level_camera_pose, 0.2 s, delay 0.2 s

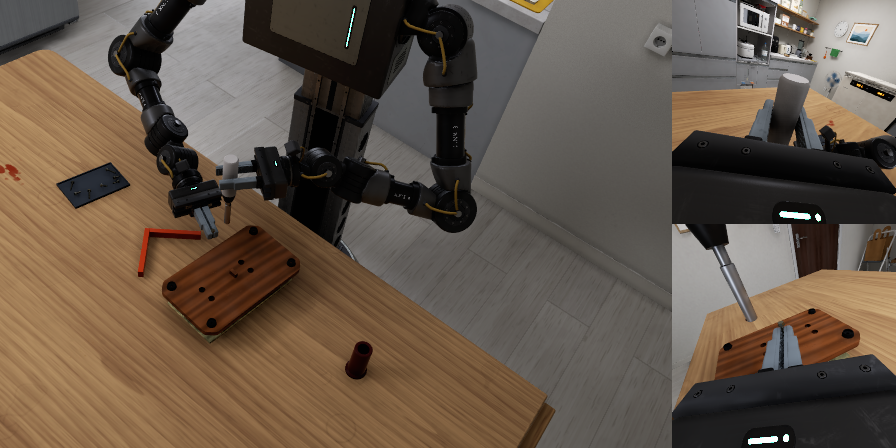R -87 1115 953, 49 13 -86, -87 1 -49, 3. L -68 947 957, -96 3 -28, -28 0 96, 30. Base. Camera 1250, 13 73 67, 99 -17 0
R478779488549513414413501451003 L483737489404503472472500596030 B500500500

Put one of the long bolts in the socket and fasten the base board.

R479777489549512413413500451000 L483737489404503472472500596000
